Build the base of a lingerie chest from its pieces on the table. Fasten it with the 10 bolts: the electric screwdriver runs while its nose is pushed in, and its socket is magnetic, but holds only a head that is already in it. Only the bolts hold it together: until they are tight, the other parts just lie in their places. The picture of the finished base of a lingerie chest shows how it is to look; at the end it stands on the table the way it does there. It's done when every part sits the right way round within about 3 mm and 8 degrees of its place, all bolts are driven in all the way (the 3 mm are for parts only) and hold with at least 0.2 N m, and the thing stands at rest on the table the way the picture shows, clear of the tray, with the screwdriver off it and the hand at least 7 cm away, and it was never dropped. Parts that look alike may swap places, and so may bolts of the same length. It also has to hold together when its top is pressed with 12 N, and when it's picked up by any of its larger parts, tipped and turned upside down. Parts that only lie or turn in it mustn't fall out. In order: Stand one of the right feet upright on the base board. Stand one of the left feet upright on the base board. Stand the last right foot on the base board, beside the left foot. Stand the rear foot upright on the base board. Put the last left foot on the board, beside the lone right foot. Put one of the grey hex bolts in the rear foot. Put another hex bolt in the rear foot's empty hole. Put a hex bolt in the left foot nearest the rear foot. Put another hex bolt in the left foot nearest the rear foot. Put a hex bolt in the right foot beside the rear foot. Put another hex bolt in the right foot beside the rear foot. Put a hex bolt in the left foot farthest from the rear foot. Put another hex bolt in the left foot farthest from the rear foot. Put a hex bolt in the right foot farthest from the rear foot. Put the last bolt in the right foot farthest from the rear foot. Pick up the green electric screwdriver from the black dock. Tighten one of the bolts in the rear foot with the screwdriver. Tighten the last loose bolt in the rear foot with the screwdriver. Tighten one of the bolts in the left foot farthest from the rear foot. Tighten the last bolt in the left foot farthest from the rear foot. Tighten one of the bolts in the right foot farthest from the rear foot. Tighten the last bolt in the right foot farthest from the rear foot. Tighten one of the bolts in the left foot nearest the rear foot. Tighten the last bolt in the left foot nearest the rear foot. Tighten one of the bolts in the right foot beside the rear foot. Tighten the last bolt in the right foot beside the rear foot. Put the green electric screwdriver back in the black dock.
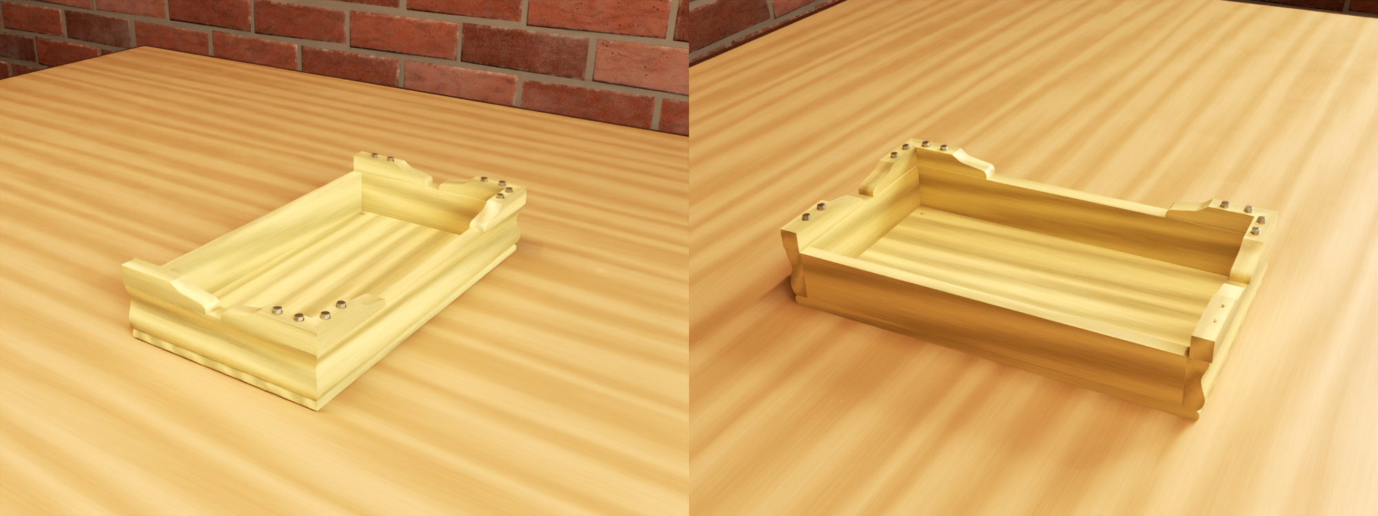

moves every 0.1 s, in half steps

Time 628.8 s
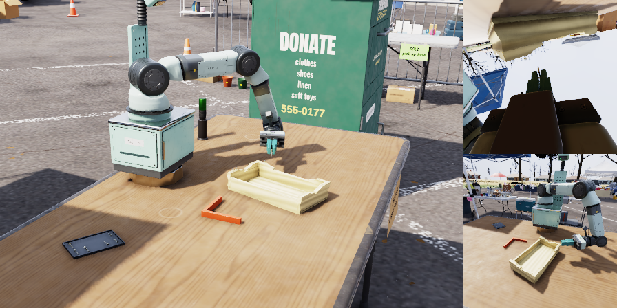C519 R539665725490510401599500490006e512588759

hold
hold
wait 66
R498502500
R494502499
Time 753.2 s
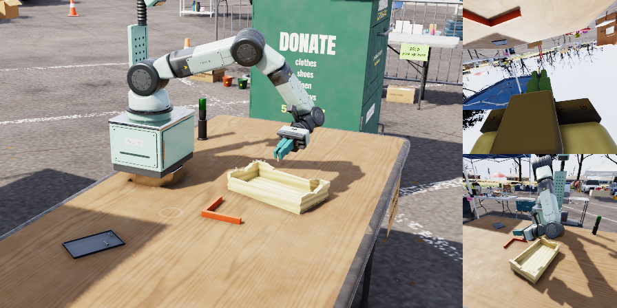C519 R540644656450528418585498448006e515567696

R599514541489450506500
R597516542488454504500
R598520546490456503500
R598524546490458503500
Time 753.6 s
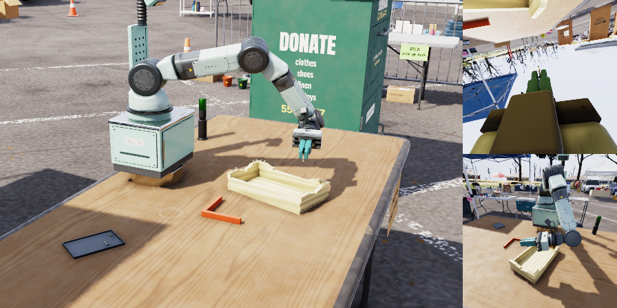C519 R562647665480520404598499480006e519575709

R598528546490460502500e513556545
R593536542492464499500
R587546541492466499500
R576554537494470501500
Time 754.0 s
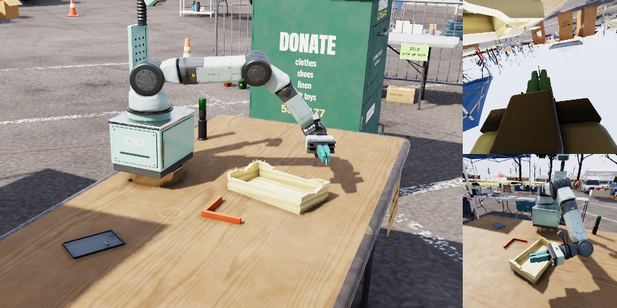C519 R580653674504513401600500504006e522590719

R552558522496480501500
R530552512498488498500
R512530502
hold
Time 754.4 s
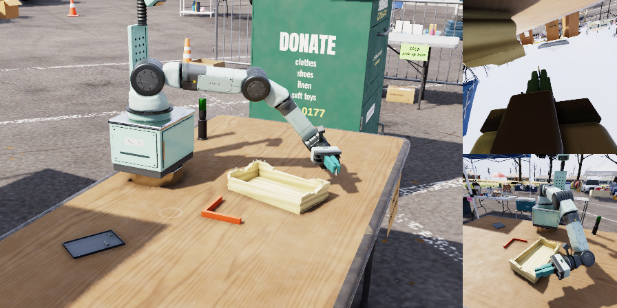C519 R590664679517510402598500517006e522603723

R500502498
hold
hold
hold
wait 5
